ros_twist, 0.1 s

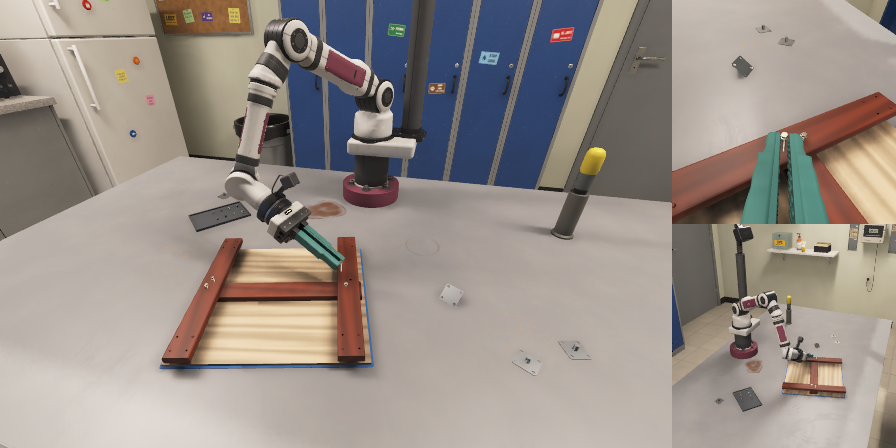R 421 15 66, 21 85 -47, 97 -26 -3, 6. Camera 867 158 434, -81 -26 -52, -29 96 -2

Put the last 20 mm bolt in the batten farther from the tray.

twist: {linear: {x: 0.014, y: 0.043, z: -0.005}, angular: {x: 0.00, y: 0.00, z: 0.00}}
gripper: {position: 0.000}
